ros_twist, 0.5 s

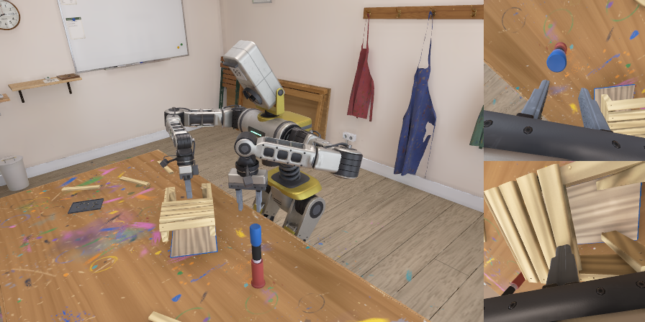R 438 1 195, 13 27 -95, -42 -85 -30, 0. L 379 332 283, 0 1 -100, 69 -72 0, 46. Base. Camera 879 1106 868, -48 -77 -42, -83 55 -6

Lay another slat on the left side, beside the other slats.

right_twist: {linear: {x: 0.149, y: -0.064, z: 0.009}, angular: {x: -0.47, y: 0.24, z: 0.01}}
right_gripper: {position: 0.000}
left_twist: {linear: {x: 0.000, y: 0.000, z: 0.000}, angular: {x: 0.00, y: 0.00, z: 0.00}}
left_gripper: {position: 0.046}
cmd_vel: {linear: {x: 0.000, y: 0.000}, angular: {z: 0.000}}
